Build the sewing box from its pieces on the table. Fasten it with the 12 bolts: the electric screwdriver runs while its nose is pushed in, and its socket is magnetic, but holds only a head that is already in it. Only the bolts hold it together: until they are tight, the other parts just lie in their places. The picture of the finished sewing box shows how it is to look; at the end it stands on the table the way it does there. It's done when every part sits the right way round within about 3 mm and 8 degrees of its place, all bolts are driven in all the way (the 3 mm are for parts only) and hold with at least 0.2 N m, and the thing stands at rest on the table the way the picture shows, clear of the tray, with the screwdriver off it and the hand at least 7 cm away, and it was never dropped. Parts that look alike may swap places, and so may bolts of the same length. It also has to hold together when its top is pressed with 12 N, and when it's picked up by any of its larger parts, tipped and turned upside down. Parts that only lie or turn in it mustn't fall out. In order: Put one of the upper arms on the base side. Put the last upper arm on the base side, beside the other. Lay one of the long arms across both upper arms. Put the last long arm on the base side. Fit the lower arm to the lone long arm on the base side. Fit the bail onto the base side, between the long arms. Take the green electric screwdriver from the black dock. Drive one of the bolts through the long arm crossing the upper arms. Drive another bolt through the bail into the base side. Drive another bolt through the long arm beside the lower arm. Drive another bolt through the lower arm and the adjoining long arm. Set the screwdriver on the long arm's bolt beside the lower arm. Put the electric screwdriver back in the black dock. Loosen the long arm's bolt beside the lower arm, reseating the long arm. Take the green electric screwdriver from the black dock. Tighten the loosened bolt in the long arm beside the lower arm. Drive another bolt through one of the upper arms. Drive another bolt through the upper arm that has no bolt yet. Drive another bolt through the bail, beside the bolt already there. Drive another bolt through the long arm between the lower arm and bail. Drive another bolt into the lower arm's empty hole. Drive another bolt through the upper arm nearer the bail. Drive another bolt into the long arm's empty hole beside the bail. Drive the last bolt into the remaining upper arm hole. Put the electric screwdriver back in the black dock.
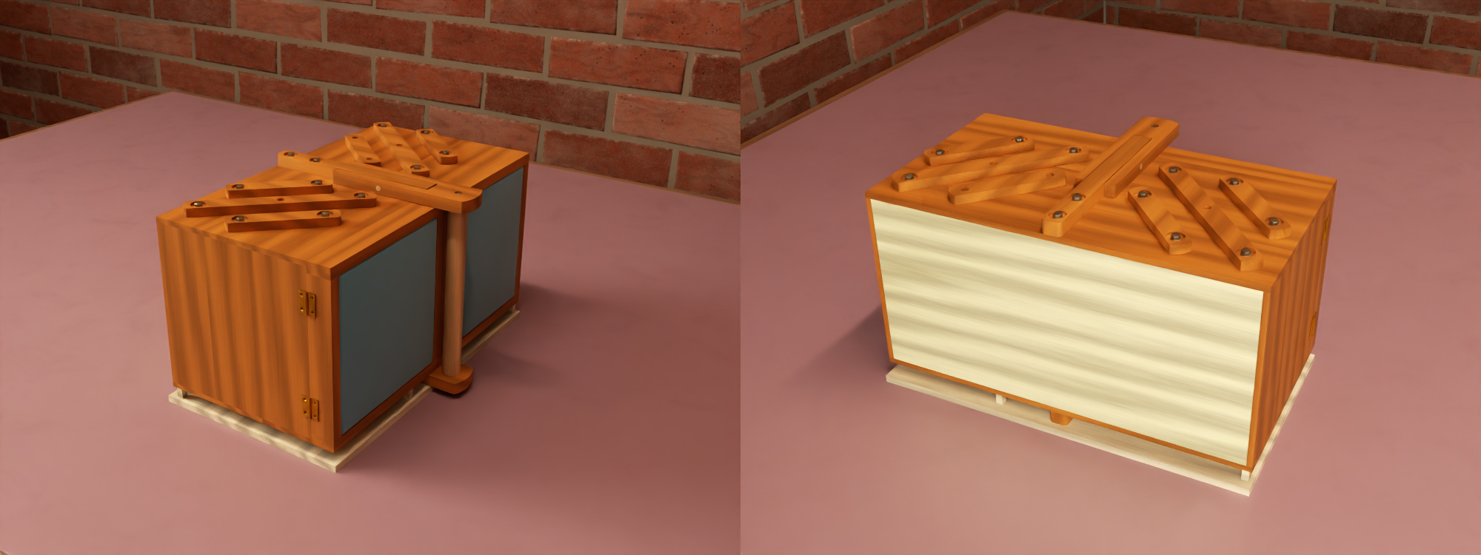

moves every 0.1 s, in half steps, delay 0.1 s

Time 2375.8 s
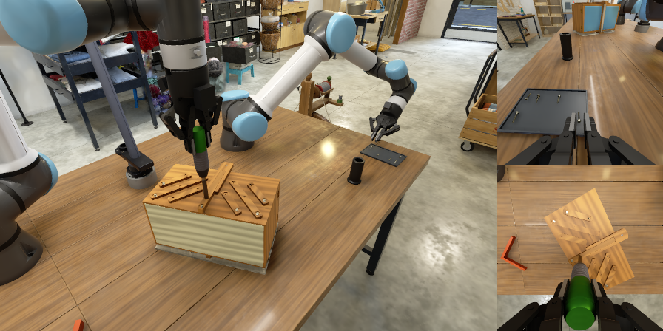C535 R470577375501600500569499572031 L624649507442552438427500568010

hold
hold
hold
hold
hold
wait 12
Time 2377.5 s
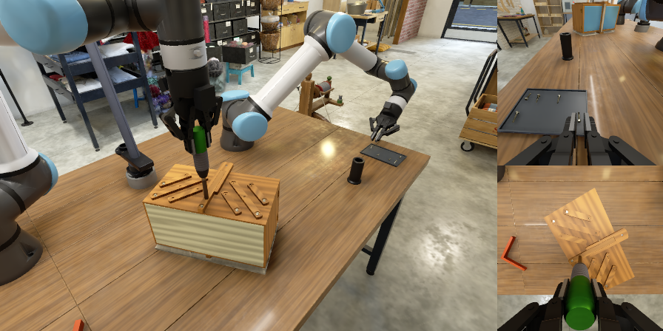C535 R470577375501600500569499572031 L624649507442552438427500568010

hold
hold
hold
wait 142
L500502497
L497504494500498500500
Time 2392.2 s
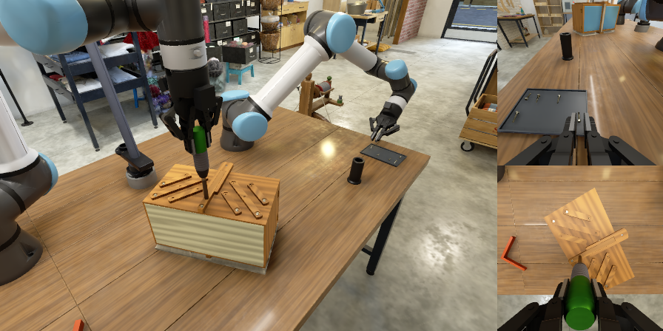C535 R470577375501600500569499572031 L624649507442552438427500568010

L493506493500496500500
L492508491500494500500
L493512490500494500500
L495512491500494500500
L497510494
